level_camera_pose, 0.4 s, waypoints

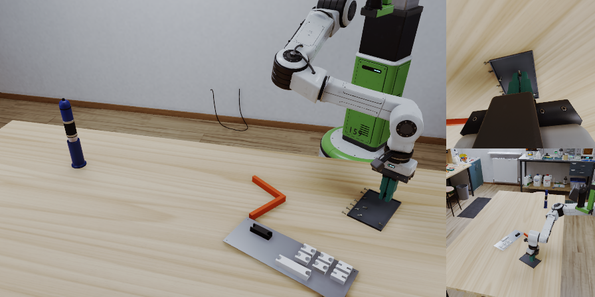R 451 680 844, -1 100 -3, 73 -1 -68, 6. Base. Camera 721, 0 53 85, 100 0 0
R613670461499600497573499432006 B500500500

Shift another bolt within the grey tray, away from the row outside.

R613670459494600502524504403006
